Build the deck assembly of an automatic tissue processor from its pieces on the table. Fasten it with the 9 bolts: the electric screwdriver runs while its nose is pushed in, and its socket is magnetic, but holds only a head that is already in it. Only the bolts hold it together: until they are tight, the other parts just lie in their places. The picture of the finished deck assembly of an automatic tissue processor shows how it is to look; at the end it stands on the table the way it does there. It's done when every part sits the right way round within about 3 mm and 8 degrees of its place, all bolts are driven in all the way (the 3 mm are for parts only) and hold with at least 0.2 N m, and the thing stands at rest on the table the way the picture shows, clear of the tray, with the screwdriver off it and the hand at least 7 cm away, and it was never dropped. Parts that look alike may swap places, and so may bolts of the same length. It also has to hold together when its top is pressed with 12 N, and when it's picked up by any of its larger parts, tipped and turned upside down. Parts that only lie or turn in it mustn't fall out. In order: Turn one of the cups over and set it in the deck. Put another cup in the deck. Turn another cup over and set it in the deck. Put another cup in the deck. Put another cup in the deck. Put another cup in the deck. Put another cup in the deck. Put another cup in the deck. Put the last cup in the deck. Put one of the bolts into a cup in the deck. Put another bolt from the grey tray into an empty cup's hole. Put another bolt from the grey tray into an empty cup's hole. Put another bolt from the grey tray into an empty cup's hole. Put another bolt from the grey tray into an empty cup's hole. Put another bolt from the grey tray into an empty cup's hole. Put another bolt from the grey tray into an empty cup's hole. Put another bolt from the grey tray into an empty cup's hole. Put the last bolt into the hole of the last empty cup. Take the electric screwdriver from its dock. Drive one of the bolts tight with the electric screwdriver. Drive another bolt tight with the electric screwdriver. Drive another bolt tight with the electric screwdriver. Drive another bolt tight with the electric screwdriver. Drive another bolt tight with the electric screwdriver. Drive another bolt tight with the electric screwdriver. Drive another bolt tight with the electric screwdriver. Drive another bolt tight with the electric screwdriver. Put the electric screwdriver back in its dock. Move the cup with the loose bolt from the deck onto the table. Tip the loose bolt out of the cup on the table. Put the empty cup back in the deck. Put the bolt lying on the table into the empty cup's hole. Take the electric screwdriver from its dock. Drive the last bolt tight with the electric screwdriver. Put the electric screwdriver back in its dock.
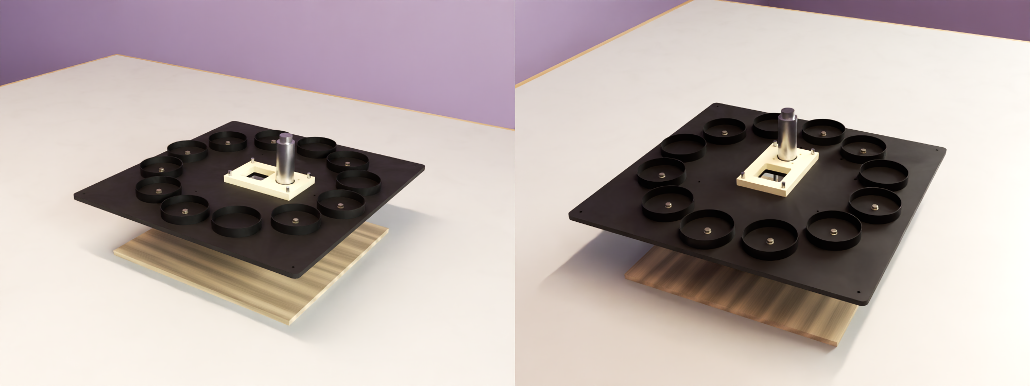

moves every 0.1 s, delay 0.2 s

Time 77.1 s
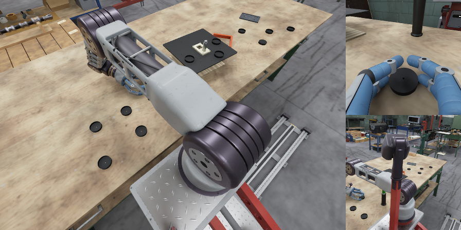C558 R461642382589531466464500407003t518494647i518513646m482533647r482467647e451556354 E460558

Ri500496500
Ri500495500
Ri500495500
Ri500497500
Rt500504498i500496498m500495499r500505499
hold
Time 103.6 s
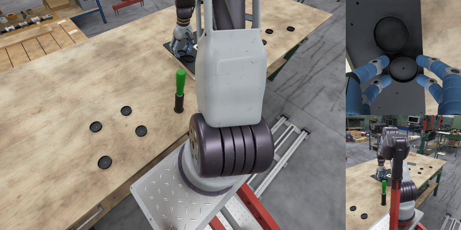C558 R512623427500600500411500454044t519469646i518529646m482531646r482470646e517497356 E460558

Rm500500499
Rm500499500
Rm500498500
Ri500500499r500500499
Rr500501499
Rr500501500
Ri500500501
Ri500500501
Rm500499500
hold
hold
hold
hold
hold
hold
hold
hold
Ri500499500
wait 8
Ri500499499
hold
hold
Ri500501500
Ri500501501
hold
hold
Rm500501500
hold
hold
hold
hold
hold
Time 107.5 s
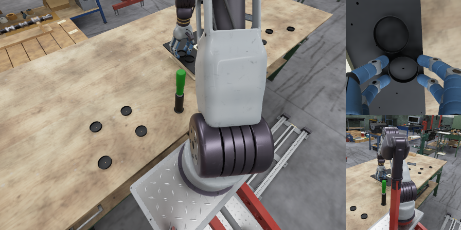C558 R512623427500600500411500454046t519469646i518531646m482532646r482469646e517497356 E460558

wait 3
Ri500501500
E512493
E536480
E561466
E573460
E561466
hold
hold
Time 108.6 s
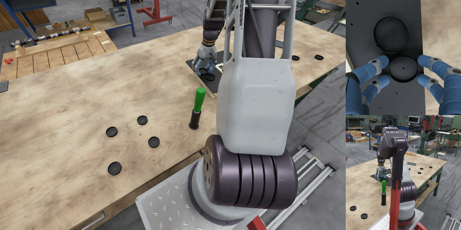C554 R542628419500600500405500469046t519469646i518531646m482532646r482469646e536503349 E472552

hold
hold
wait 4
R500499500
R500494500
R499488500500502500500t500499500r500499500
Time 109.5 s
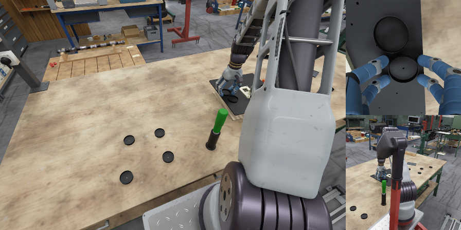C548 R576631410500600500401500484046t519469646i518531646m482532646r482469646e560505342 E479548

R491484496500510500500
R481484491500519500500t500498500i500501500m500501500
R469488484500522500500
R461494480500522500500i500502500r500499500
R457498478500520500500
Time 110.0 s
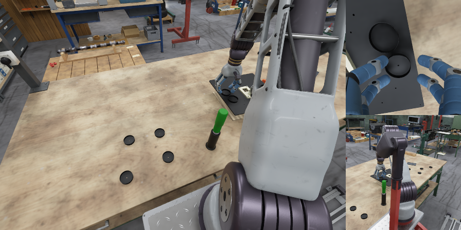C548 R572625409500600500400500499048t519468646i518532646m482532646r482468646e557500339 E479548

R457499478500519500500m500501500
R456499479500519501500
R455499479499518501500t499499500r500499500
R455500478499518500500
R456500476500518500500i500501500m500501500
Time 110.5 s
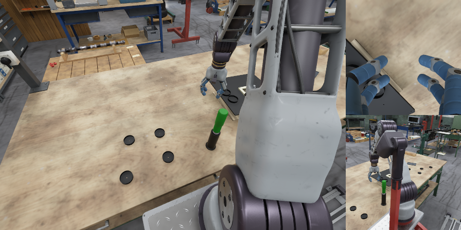C548 R550623398500600501407500535050t519467646i518533646m482533646r482467646e545492332 E479548

R457500475500518501500t500499500
R457499475500518501500r500499500
R457500476500518500500
R458500476500518500500t500499500i500501500m500501500r500498500
R458501477500517501500
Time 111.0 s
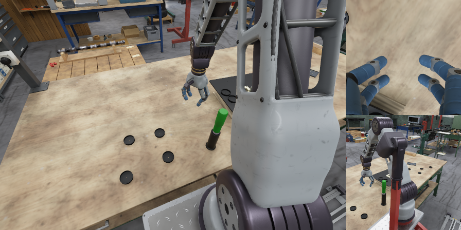C548 R527623385500600500423500564052t518466646i518534646m482534646r482467646e533487325 E479548

R457500477500517501500
R456500477499518501500m500501501r500499501
R456499477499518501500i500501501
R456500478500518500500t500499500
R457501477500518500500i500501500m500501500
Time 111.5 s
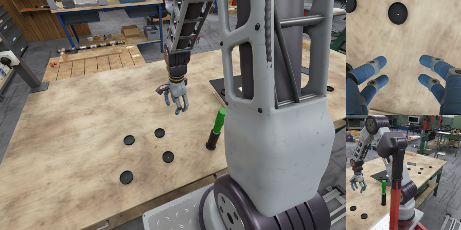C548 R504623372500600500448500585053t518465646i518534646m482535646r482465646e522485318 E479548

R457502477500518501500
R457502477500518501500i500501500r500499500
R457503478500518500500t500499500
R457504480499518500500m500501500
R457506481499519501500
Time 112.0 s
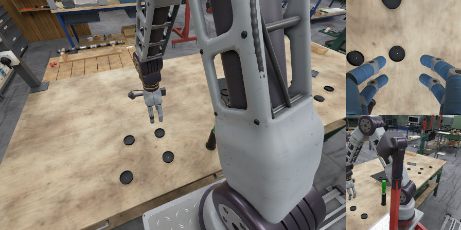C548 R480623360500600501479499598055t518464646i518536646m482536647r482464647e510485312 E479548

R458508480500519501500
R459513479500519501500
R462520481500519501500
R474531487500517500500
R487540494500514500500
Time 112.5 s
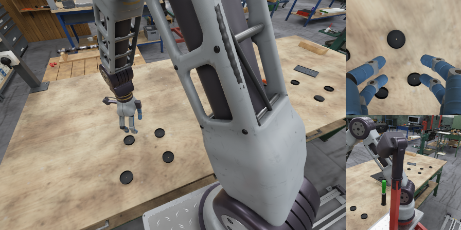C548 R458627349500600500513500599057t518464646i518536647m482537647r482464647e496489309 E479548

R497537498500509501500
R500527499500506501500
R500514499
hold
hold
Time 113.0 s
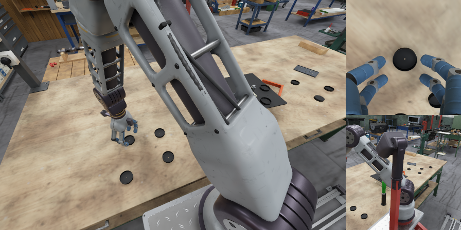C548 R450644346500600500535500594057t518464646i518536647m482537647r482464647e485499315 E479548

hold
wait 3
R500501500
R500502501
R500504502
R499505502
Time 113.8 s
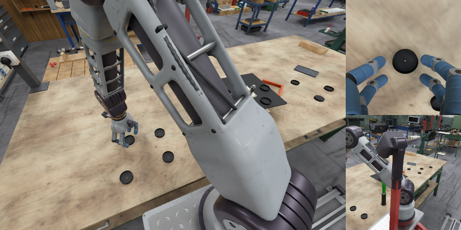C548 R450646346500600500536500593057t518464646i518536647m482537647r482464647e484500315 E479548

R499505502
R499505502
R499505502
R499506501
R500506500
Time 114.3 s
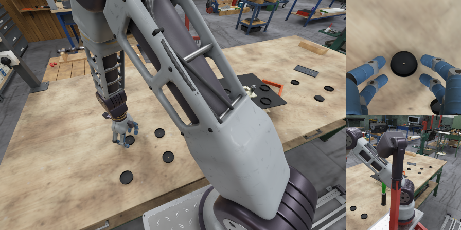C548 R450648347500600500536500593057t518464646i518536647m482537647r482464647e483502317 E479548

R500505500
R500504500
R500503500
hold
R500501500
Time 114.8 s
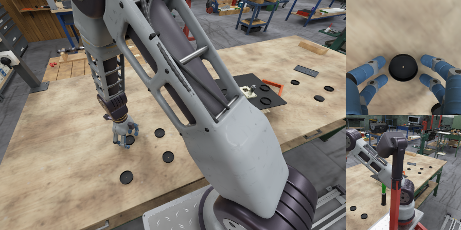C548 R450651347500600500536500593057t518464646i518536647m482537647r482464647e481504318 E479548

R500502500
R500502500
R500500500
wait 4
Rm500499500
Rt500504501i500496500m500496500r500504500
Rt500507500i500493500m500493500r500508500
Rt500510500i500489500m500490500r500511500
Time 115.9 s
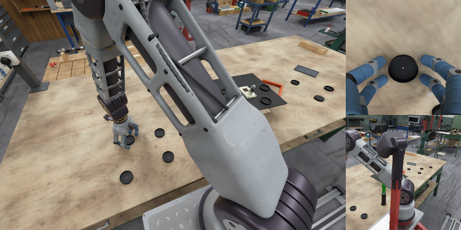C548 R450652347500600500536500593057t518464646i518536647m482536647r482464647e481504318 E479548

Rt500511500i500488500m500488500r500512500
Rt500502499i500497499m500497499r500503499
Rt500504499i500493498m500493498r500507498
R500500500t500507497i500489496m500489496r500512496
Rt500509498i500487496m500487496r500514496
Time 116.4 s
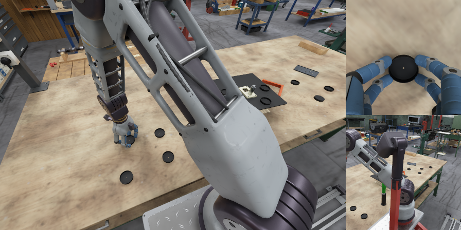C548 R450652347500600500536500593037t518474646i518527647m482527647r482473647e481504318 E479548

Ri500488497m500488497
hold
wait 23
Rm500489498
hold
Rm500489497
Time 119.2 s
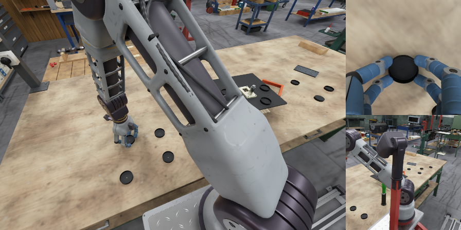C548 R450652347500600500536500593034t518476646i518525646m482525646r482474646e481504318 E479548

hold
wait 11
R500499500
R502494500
R504487501
R512482503
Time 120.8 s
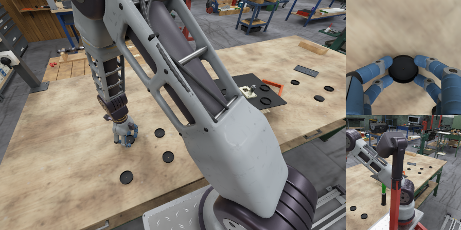C548 R450651347500600500536500593034t518476646i518525646m482525646r482474646e481504318 E479548

R520482506
R528482508
R532482509
R537480510
R540478511
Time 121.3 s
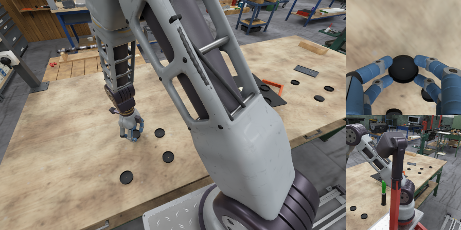C548 R460642349500600500536500593034t518476646i518525646m482525646r482474646e489497317 E479548

R543477511
R544478511
R546481511
R547483511
R548485511
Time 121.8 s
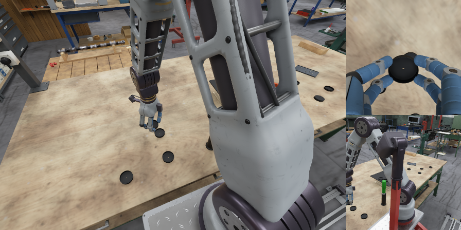C548 R482631355499600500536500593034t518476646i518525646m482525646r482474646e506487315 E479548

R548488511m501489497
R548491512m501489497
R548492513i501489497m501489497
R548494513i501489497m501489497r501512497
R548496512i501489497m501489497r501512497
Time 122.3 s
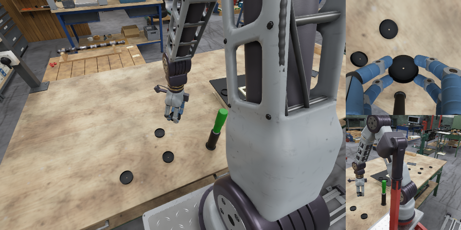C548 R508624361499600500536500593034t518476646i518525646m482525646r482474646e523482313 E479548

R548498512i501489497m501489497r501512497
R549499513i501489497m501489497r501512497
R549500513i501489497m501489497r501512497
R549501513i501489497m501489497r501512497
R549501513i501489497m501489497r501512497
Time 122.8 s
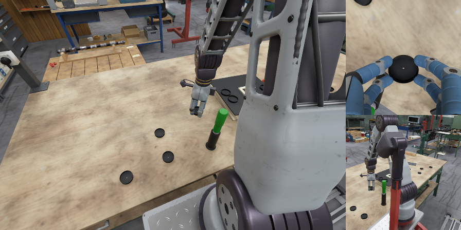C548 R534622368499600500536500593034t518476646i518525646m482525646r482474646e536481315 E479548

R549501513i501489497m501489497r501512497
R548501513i501489497m501489497r501512497
R548502513i501489497m501489497r501512497
R548503513i501489497m501489497r501512497
R548504513i501489497m501489497r501512497
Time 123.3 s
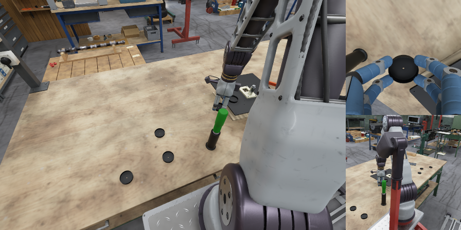C548 R560623375499600500536500593034t518476646i518525646m482525646r482474646e549484319 E479548

R549505512i501489497m501489497r501512497
R549505512i501489497m501489497r501512497
R548504513i501489497m501489497r501512497
R546504513i501489497m501489497r501512497
R538503511i501489497m501489497r501512497
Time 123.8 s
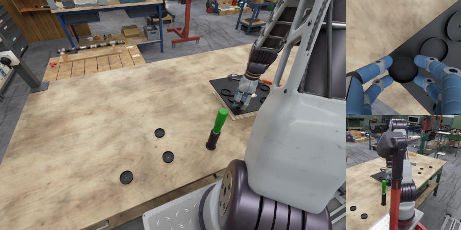C548 R586625381499600500536500593034t518476646i518525646m482525646r482474646e563489324 E479548

R527503507i501489497m501489497r501512497
R514501503i501489497m501489497r501512497
Ri501489497m501489497r501512497
Ri501489497m501489497r501512497
Ri501489497m501489497r501512497
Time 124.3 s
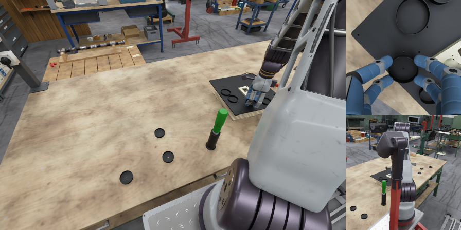C548 R601626385500600500536500593034t518476646i518525646m482525646r482474646e572495327 E479548

Ri501489497m501489497r501512497
Ri501489497m501489497r501512497
Ri501489497m501489497r501512497
Ri501489497m501489497r501512497
Ri501489497m501489497r501512497
hold
R498501501
R496501502
R495501502
R495501502
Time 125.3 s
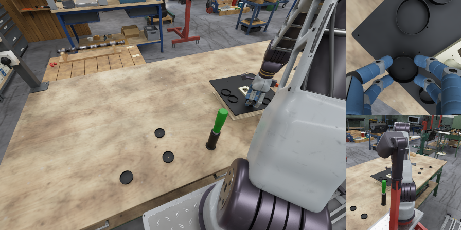C548 R600626385500600500536500593034t518476646i518525646m482525646r482474646e572495327 E479548

R495501502
R495501502
R495501502
R495501502
R495502502
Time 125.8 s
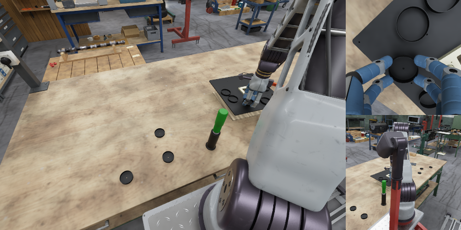C548 R598627387500600500536500593034t518476646i518525646m482525646r482474646e570495328 E479548

R495502502
R496503501
R498505501
R499506500
R500505500
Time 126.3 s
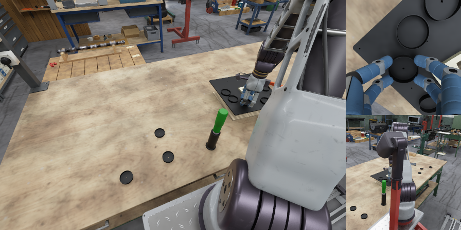C548 R595628387500600500536500593034t518476646i518525646m482525646r482474646e569495329 E479548

R500503500
R500502500
R500501500
R500502500
hold
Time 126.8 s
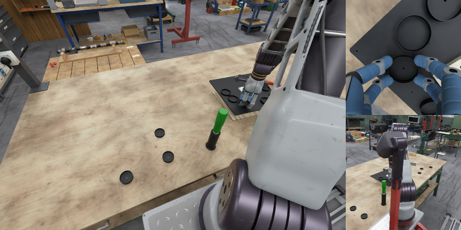C548 R595630388500600500536500593034t518476646i518525646m482525646r482474646e570496330 E479548

R500502500
R500500500
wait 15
Rt500505499i500491498m500492498r500509498
Rt500502499i500497499m500497499r500503499
Rt500499500i500501500m500501500r500499500
hold
Rt500499500i500501500m500501500r500499500
Rt500499500i500501500r500499500
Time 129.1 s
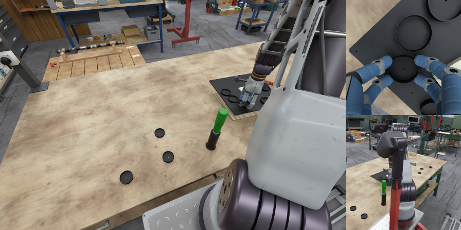C548 R595631388500600500536500593036t519474646i518527646m482526646r482473646e570497331 E479548

Rt500497500i500503500m500503500r500497500
Rt500495500i500504500m500505500r500495500
Rt500496500i500504500m500504500r500495500
Rt500498500i500502500m500502500r500496500
Rr500497500
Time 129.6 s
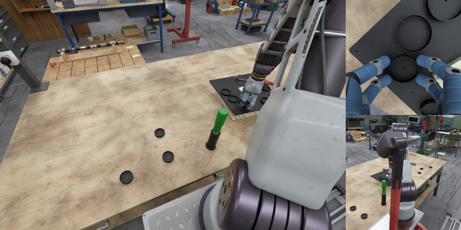C548 R595631388500600500536500593044t519470646i518530646m482530646r482470646e570497331 E479548

Rt500501500
Rr500499500
Rr500501500
Rr500502500
hold
hold
hold
Rr500501500
hold
hold
hold
hold
hold
hold
hold
hold
Rr500501500
hold
hold
hold
hold
hold
hold
hold
hold
hold
Rr500499500
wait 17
R500497500
R500491500
R499482500t500499500
R499471499m500501500
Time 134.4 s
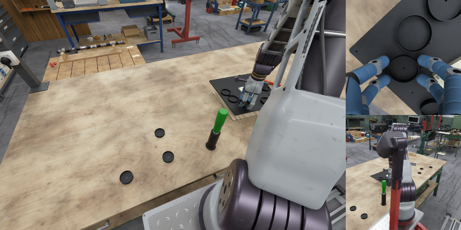C548 R595630387500600500536500593045t519470646i518531646m482531646r482468646e570496330 E479548

R499463499i500501500
R500460500t500499500
R500465501
R500475500
R500485500
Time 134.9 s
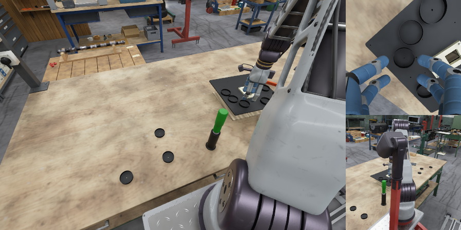C548 R595615387500600500536499593047t519469646i518532646m482532646r482468646e566489322 E479548

hold
hold
hold
hold
hold
